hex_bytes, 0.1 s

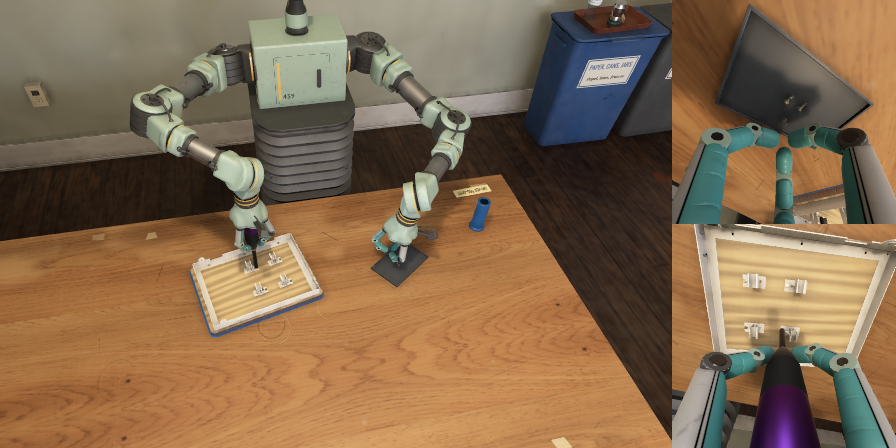R -207 1039 903, -2 100 -1, -100 -2 -1, 24, tips 0 -22 144, 17 8 144, -17 9 144. L 172 1136 954, -21 98 4, 34 11 -94, 12, tips 0 13 133, 12 -7 133, -12 -7 133. Base. Camera 1165, 1 73 68, 100 -2 0

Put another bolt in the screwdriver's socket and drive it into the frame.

800800800800800800EFA8008007F380080C800800800800800800800800800800EBC800800800800800800800800800800800800
